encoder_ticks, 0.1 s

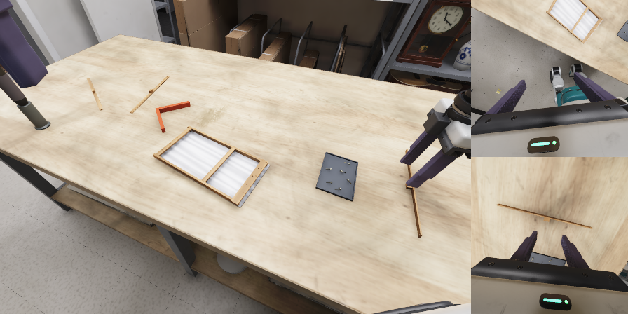R joints 99 85 -101 98 91 -88 -50, 395 -498 76, 1 1 -100, -89 46 0, 64. L joints 141 40 -91 97 136 -115 67, 324 185 416, 0 0 -100, 1 -100 0, 128. Torso joints 277. Base. Camera 148 -13 484, 66 -11 -74, -16 -99 0
3173,3011,901,3159,3083,1050,1483,64,3651,2503,1018,3148,3593,741,2814,128,277,0,0,2048

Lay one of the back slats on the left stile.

3158,3032,906,3110,3074,1059,1479,64,3652,2503,1017,3148,3592,741,2814,128,277,0,0,2048
